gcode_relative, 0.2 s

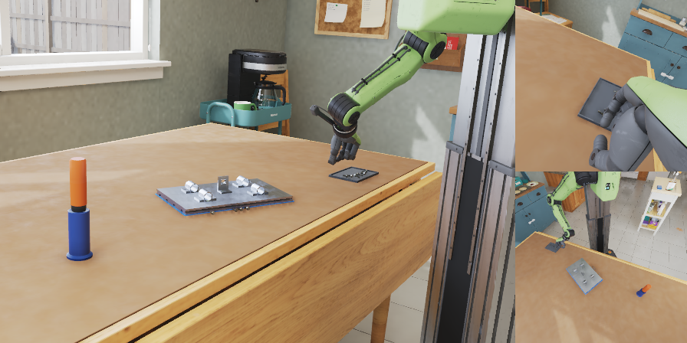R 80 -480 58, 15 -23 -96, -71 -70 5, 4, tips 17 33 106, 18 61 108, 6 43 74, -10 40 66. Base. Camera 657 1143 466, -20 -95 -25, -98 20 5

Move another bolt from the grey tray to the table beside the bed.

G91 G1 X-24.9 Y-19.6 Z-10.8 A1.4 B2.5 C4.4 S3.9
